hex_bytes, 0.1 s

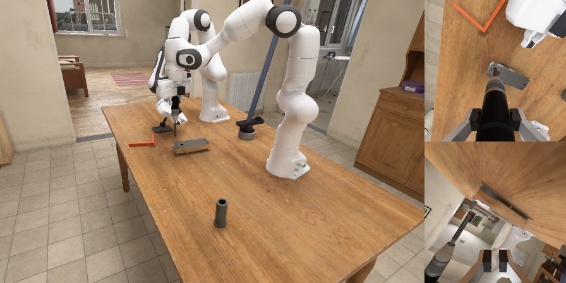R -162 521 1239, 47 41 -78, 59 51 62, 9. L -156 360 1113, 0 100 -1, 62 0 78, 37. Camera 630, 3 45 89, 100 -6 0

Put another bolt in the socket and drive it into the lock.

83081C7B679985C669E117F47EC8417FC7FC7F2A94
